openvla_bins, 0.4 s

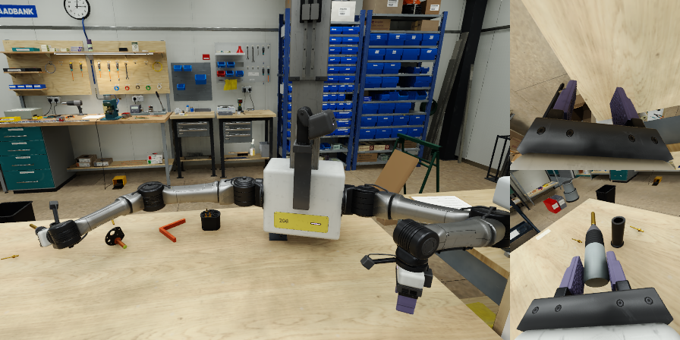R -742 230 1066, -75 13 65, 60 -25 76, 37. L 379 326 750, 1 95 31, 39 -29 87, 56. Base. Camera 689, -1 -95 -32

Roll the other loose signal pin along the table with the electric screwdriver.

132 110 122 128 151 137 0 128 128 128 128 128 128 151 128 128 128
